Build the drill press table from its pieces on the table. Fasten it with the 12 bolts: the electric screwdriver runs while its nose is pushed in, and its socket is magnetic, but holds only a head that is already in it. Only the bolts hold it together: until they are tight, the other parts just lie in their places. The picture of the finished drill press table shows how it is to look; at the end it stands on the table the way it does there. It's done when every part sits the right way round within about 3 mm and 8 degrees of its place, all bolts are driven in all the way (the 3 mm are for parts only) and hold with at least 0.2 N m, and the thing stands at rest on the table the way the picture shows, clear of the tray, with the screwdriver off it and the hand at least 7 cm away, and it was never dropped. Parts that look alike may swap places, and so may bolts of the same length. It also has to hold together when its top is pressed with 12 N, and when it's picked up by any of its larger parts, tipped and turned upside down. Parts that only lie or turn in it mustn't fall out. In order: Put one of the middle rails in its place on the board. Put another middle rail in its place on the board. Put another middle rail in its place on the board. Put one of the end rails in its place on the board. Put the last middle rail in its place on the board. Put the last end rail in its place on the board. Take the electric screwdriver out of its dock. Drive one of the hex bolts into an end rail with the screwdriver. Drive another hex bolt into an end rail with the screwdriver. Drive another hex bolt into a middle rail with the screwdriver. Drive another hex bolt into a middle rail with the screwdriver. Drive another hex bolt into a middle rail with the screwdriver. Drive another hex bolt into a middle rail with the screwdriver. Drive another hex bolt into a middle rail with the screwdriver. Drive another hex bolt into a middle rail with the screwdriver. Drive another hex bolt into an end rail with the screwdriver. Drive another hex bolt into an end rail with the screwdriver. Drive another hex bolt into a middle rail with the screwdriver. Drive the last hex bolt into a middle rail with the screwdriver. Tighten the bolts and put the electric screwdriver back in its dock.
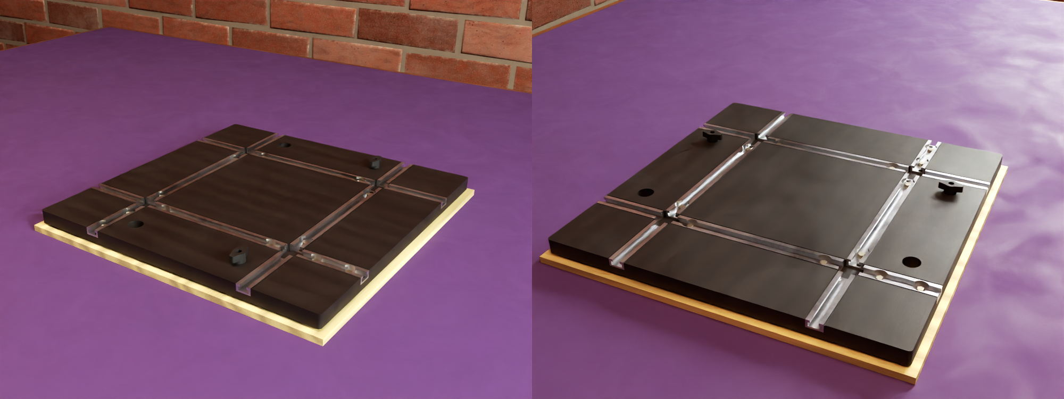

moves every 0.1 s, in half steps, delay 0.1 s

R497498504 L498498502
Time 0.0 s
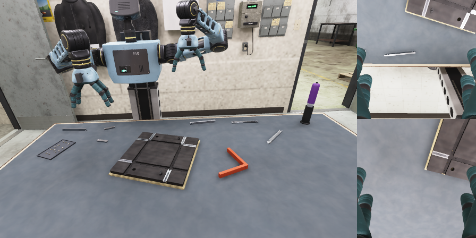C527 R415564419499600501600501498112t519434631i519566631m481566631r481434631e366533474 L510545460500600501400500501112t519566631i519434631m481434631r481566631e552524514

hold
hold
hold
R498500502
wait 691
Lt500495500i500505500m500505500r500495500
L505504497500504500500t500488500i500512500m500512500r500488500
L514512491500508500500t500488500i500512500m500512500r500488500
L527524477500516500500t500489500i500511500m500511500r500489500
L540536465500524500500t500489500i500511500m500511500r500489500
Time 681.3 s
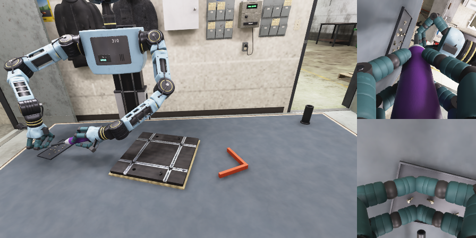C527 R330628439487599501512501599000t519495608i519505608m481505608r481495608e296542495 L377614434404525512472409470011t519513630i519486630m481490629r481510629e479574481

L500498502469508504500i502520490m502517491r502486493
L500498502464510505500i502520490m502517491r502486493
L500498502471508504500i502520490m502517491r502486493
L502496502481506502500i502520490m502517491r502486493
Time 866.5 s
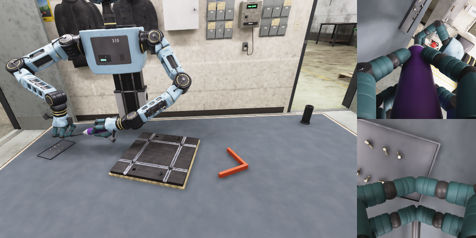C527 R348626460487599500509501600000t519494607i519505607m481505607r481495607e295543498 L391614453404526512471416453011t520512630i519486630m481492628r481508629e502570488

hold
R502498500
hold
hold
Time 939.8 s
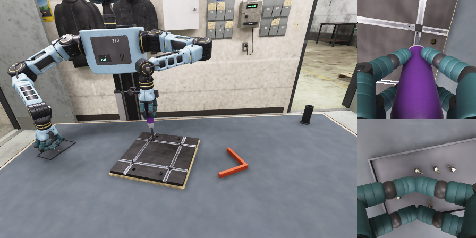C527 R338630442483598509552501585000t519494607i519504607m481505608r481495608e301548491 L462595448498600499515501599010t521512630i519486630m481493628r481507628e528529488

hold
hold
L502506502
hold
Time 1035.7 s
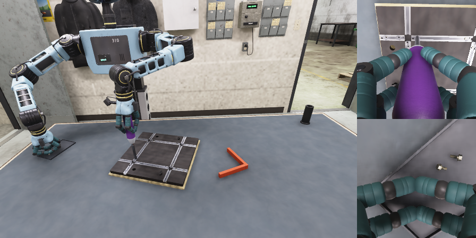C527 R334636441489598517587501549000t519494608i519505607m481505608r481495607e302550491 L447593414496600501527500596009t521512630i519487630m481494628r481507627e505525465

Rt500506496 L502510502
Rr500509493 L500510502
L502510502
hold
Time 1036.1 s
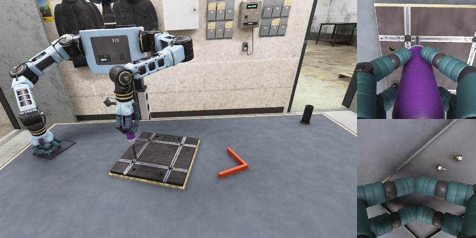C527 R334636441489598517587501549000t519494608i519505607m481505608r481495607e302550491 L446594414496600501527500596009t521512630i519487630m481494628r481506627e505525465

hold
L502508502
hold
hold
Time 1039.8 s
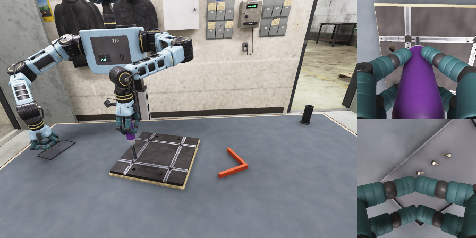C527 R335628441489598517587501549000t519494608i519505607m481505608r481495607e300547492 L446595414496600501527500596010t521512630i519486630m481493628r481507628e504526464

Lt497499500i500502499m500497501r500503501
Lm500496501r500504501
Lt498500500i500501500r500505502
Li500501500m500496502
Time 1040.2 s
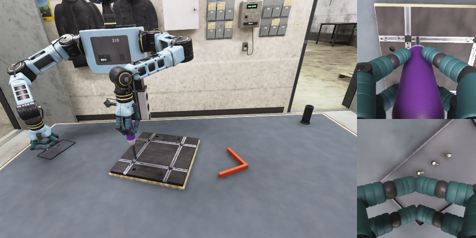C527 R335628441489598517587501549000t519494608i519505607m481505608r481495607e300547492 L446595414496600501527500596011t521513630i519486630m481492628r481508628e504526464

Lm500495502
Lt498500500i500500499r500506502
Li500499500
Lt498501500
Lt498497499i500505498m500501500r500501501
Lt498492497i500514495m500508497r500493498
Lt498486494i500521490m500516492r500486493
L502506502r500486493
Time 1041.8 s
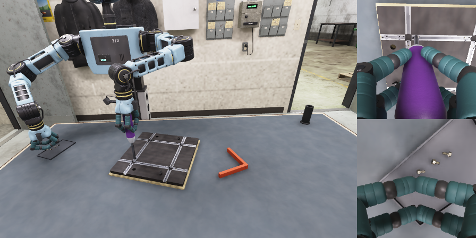C527 R335629441489598517587501549000t519494608i519505607m481505608r481495607e300547492 L446591414496600501527500596009t521512630i519487630m481494628r481507628e505524465

L502466502
hold
hold
hold
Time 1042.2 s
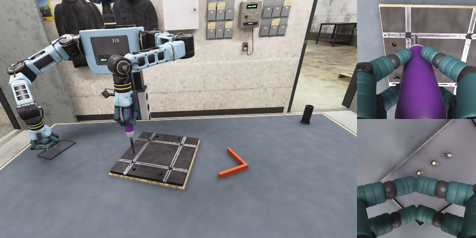C527 R335628441489598517587501549000t519494608i519505607m481505608r481495607e300547492 L446585414496600501527500596009t521512630i519487630m481494628r481507628e506522465

hold
hold
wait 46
R500498502500496500500 L497496504500496502500
R500498502500494500500 L493494505501492506500
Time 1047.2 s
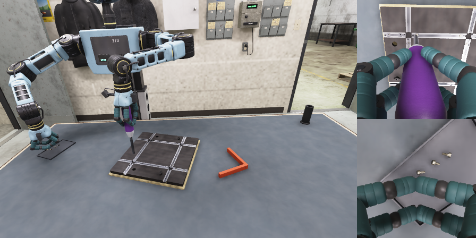C527 R335628441489598517587501549000t519494608i519505607m481505608r481495607e300547492 L446585414496600501527500596009t521512630i519487630m481494628r481507628e505522465

R498498502500488500500 L484492509503482513500
R498498500500484500500 L475492511506474522500r500485492
R496498499500476500500 L464492515508462530500e512508509
R496496499500470500500 L453492519511454537500
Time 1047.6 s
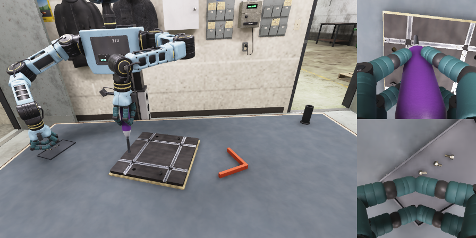C527 R334628441488598516583501555000t519494608i519505607m481505608r481495607e300547492 L443584415488599502516500599009t521512630i519487630m481494628r481507628e506523466

R496496499500466500500 L444496523516448540500
R496498499498464500500 L441500527520446543500
R494496499498464500500 L437506526524446544500
R494496499500464500500 L435510525527446545500
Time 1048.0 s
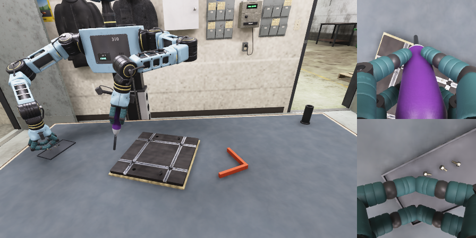C527 R333628440485598514571501570000t519494608i519505607m481505608r481495607e300545491 L433584418465594504488491599009t521512630i519487630m481494628r481507628e509526468

R494496499500464500500 L435518525531448545500
R494498499500464500500 L433526525535450546500e504544511
R494498499500462500500 L432534524540452545500
R494496501500462500500 L430542524542454544500
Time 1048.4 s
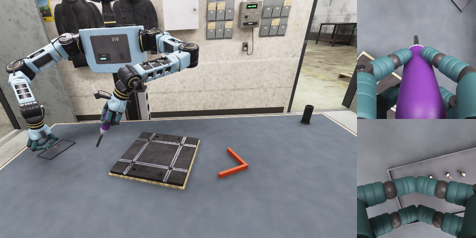C527 R332628440483598510555501584000t519494608i519505607m481505608r481495607e300544492 L422587422442581506465468588009t521512630i519487630m481494628r481507628e511533470

R494496501500462502500 L425548525544458544500
R494496501500464502500 L423552527546460544500
R496496499500464500500 L419558528548462543500
R496496499500464500500 L412564529552466544500
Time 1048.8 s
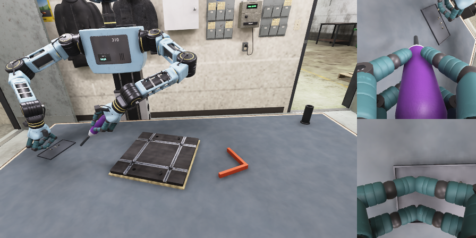C527 R331627440481598506536501593000t519494608i519505607m481505608r481495607e299544492 L408595425422562509458438566009t521512630i519487630m481494628r481507628e508543471

R496496499500468500500 L408568528555470542500
R496496501500472500500 L406570527555472542500e423598518
R496496501500478500500 L409568526549476537500
R498498500500482500500 L413562523542482531500
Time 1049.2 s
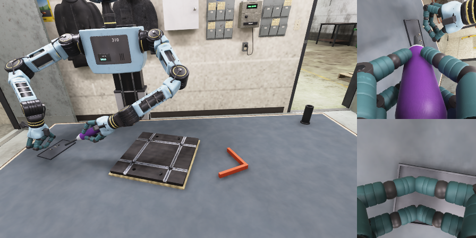C527 R330627439480598503518501598000t519494608i519505607m481505608r481495607e298543493 L393606429409539510467413536008t521512630i519487630m481493628r481507628e499558474

R500498500 L426548519533488525500
L439536516525492517500
L456522513514494511500
L469512510
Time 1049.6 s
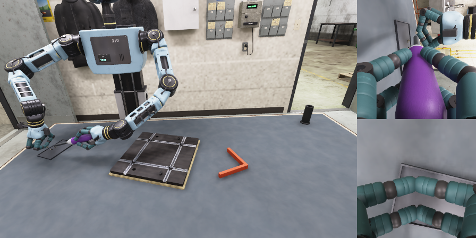C527 R329627439480598502512501599000t519494608i519505607m481505608r481495607e297543494 L381614432404524510478404516008t521512630i519487630m481493628r481507628e485569477

hold
hold
L500498502500500500500
hold
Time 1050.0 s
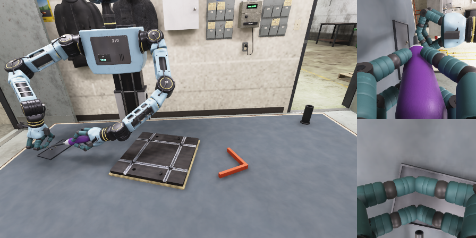C527 R329627439480598502512501599000t519494608i519505607m481505608r481495607e297543494 L378615433403523509479403515008t521512630i519487630m481493628r481507628e481571478

L502496502
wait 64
R505498503
R509496504500502500500
R513496505500504500500
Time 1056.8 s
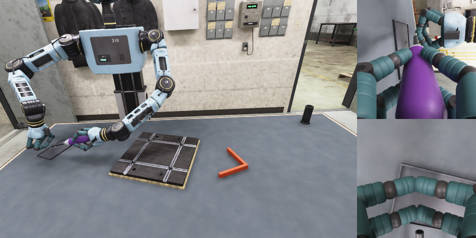C527 R330627439480598502512501599000t519494608i519505607m481505608r481495607e297543494 L378615433403523509478403514008t521512630i519487630m481493628r481507628e481571478

R515494505500506500500
R515494505500506500500
R515494505500506500500
R514496503
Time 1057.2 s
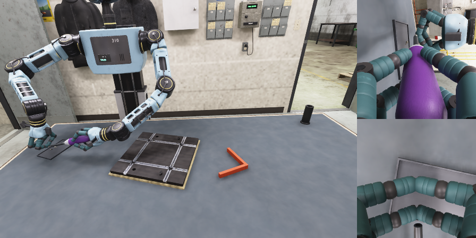C527 R332626440480598502515501599000t519494608i519505607m481505608r481495607e298544493 L378615433403523509478403514008t521512630i519487630m481493628r481507628e481571478

R512496501
R510496500
hold
R506496501
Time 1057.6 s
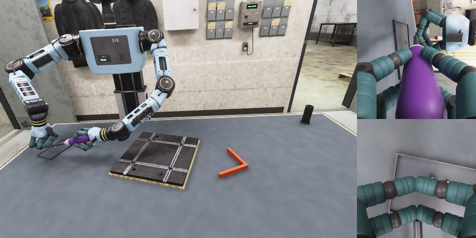C527 R334626440480598503516500599000t519494608i519505607m481505608r481495607e299544492 L378615433403523509478403514008t521512630i519487630m481493628r481507628e481571478

R506498501
hold
R504498503
R504498503
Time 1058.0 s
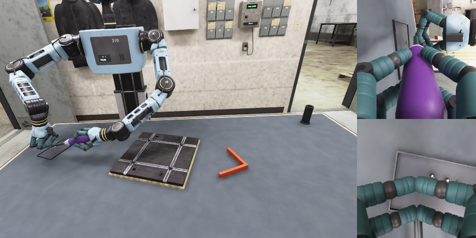C527 R334626439480598503516501599000t519494608i519505607m481505608r481495607e299544492 L378615433403523509478403514008t521512630i519487630m481493628r481507628e481571478

hold
hold
hold
hold
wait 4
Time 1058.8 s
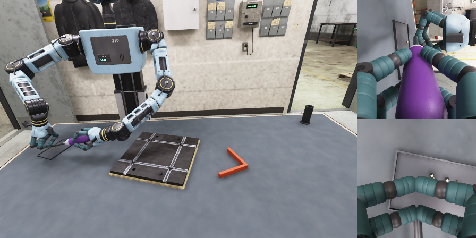C527 R334626439480598503516500599000t519494608i519505607m481505608r481495608e299544492 L378615433403523509478403514008t521512630i519487630m481493628r481507628e481571478

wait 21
Rt500505496i500492494m500492493r500508494
R504498503t500504497i500494495m500493495r500506495
R505498503t500503498i500495497m500495496r500505497
Ri500496498m500496497r500504498
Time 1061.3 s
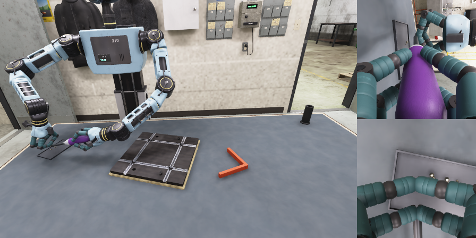C527 R334626439480598503516500599000t519494608i519505607m481505608r481495608e299544492 L378615433403523509479403514008t521512630i519487630m481493628r481507628e481571478

Rt500502499i500496498r500503498
R500498502i500497498m500497498
R495500503i500496498r500503498
R491500502
R489500504i500497498
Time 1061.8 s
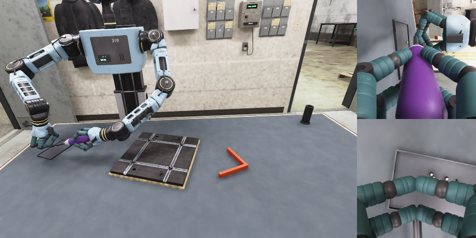C527 R334626440480598503516500599000t519494608i519505608m481505608r481495608e299544492 L378615433403523509479403514008t521512630i519487630m481493628r481507628e481571478

R487502501t500502499
R485502501
R484502501m500498499
R485500501r500502499
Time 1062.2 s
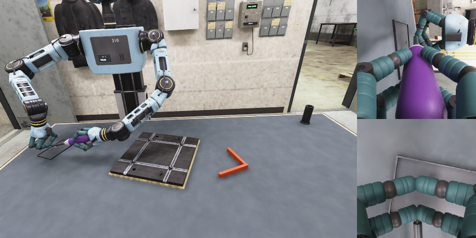C527 R332627440480598503516500599000t519493609i519505608m481505608r481495608e298544493 L378615433403523509478403514008t521512630i519487630m481493628r481507628e481571478

R490500500
R494500501
R496500501
hold
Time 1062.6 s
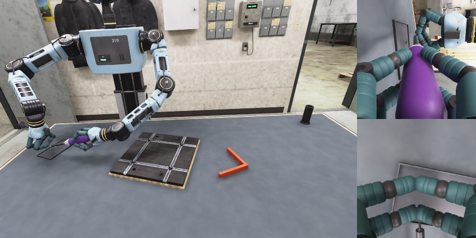C527 R330627439480598503516500599000t519493609i519505608m481505608r481495608e298544493 L378615433403523509478403514008t521512630i519487630m481493628r481507628e481571478

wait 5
Ri500497498
hold
hold
hold
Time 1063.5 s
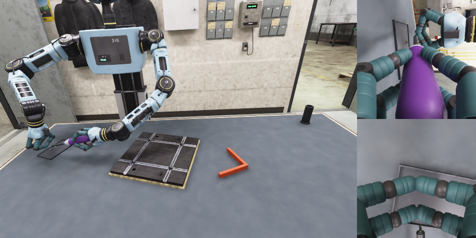C527 R329627439480598503516500599000t519493609i519505608m481505608r481495608e297544494 L378615433403523509478403514008t521512630i519487630m481493628r481507628e481571478

hold
hold
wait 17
R503498505500496500500t500501499i500499499m500499499r500500499 L511490498495502497500
R504496509500490498500t500498500i500503500m500503500r500497500 L522482494489502494500
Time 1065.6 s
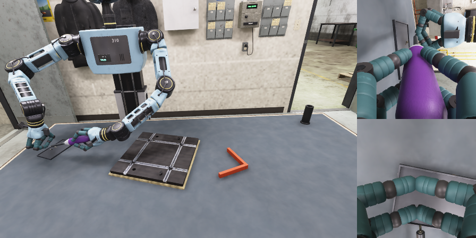C527 R329627439480598503516500599000t519493609i519505609m481505608r481495608e297544494 L378615433403523509478403515008t521512630i519487630m481493628r481507628e481571478

R505496513500482498500t500496501i500505501m500505501r500494501 L539468490480506488500
R506494520501474496500t500496500m500505501 L554456487472508480500
R507494526501464496500i500503500 L570440478463514474500
R508492530501456494500 L581428472456518468500e575412463
